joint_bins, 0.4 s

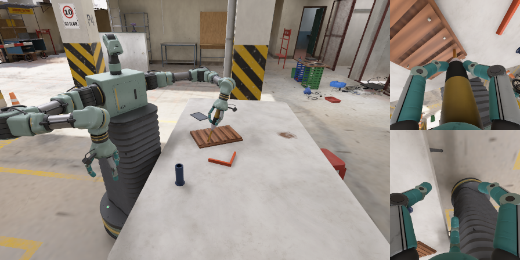R joints 102 66 -98 118 -120 110 20, 411 -339 169, -1 0 -100, -100 7 1, 96, tips 0 -56 147, 48 28 147, -49 28 147. L joints 95 62 -97 89 -99 102 -43, 475 349 149, -11 -33 -94, 81 -58 11, 30, tips 0 25 146, 18 -11 146, -20 -12 146. Torso joints 304. Base. Camera 1095 -630 702, -55 69 -47, 78 62 0

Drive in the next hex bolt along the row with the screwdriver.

128 128 128 129 128 128 128 172 128 128 128 128 128 128 128 128 128 128 126 127 112 134 137 111 27 128 128 128 128 128 128 128 128 128 128 128 128 128
